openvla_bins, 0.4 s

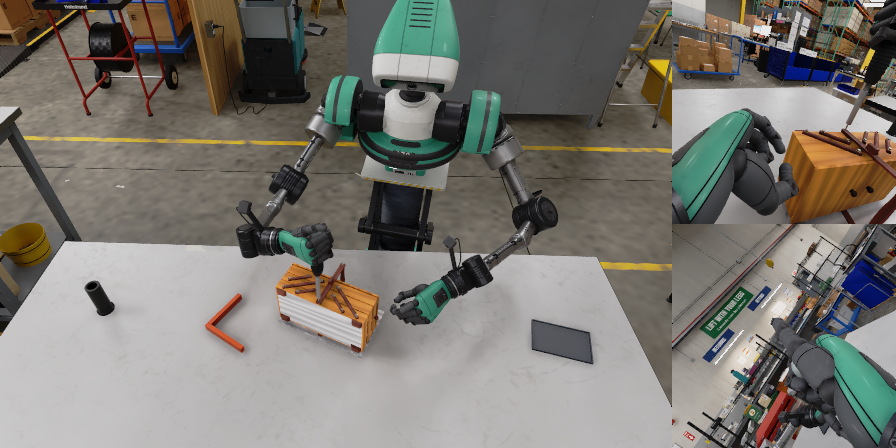R 8 5 964, 91 -41 11, 33 54 -78, 0, tips 67 94 80, 22 33 67, 5 30 59, -11 28 54, -27 33 65. L 137 199 1100, -81 27 53, 39 -44 81, 5, tips 17 -33 107, 18 -62 108, 6 -44 74, -10 -41 66, -21 -39 59. Base. Camera 1053, -1 -73 -69

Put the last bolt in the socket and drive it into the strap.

128 131 130 128 128 128 0 128 128 128 128 128 128 128 128 128 128 128 128 128 128 128 128 128 128 128 128 128 13 128 128 128 128 128 128 128 128 128 128 128 128 128 128 128 128 128 128
